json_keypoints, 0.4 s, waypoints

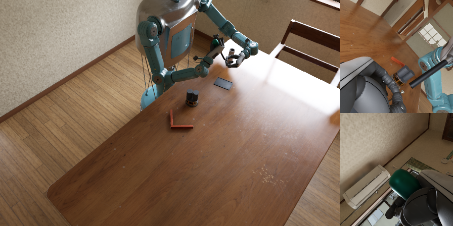R 391 10 1126, -58 67 47, 81 40 44, 0, tips 10 52 118, 20 34 117, 6 41 75. L 449 64 923, -78 -62 -11, -63 75 22, 0, tips 18 -40 105, 19 -54 107, 6 -44 66. Base. Camera 1017 -1137 2031, -40 47 -79, 76 65 1
{"right": {"points": [460.8, -70.5, 1069.7, 382.9, 5.6, 1121.2, 399.1, 13.5, 1129.9], "thumb": [10.3, 52.3, 118.0], "index": [20.0, 34.2, 116.6], "middle": [6.4, 40.5, 75.0]}, "left": {"points": [542.8, 138.2, 935.7, 443.2, 71.5, 924.8, 455.7, 56.5, 920.4], "thumb": [17.9, -40.5, 105.4], "index": [19.0, -53.5, 106.8], "middle": [6.2, -44.4, 65.7]}, "base": [0.0, 0.0, 0.000]}

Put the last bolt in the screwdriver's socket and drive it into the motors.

{"right": {"points": [460.7, -70.5, 1070.9, 382.6, 5.7, 1121.8, 398.7, 13.7, 1130.6], "thumb": [20.3, 72.1, 107.1], "index": [22.0, 25.3, 110.7], "middle": [6.6, 40.4, 70.5]}, "left": {"points": [544.9, 134.5, 935.3, 442.8, 71.2, 926.3, 454.7, 55.8, 921.6], "thumb": [18.0, -41.7, 104.5], "index": [19.1, -52.0, 106.0], "middle": [6.2, -44.5, 66.0]}, "base": [0.0, -0.2, 0.000]}
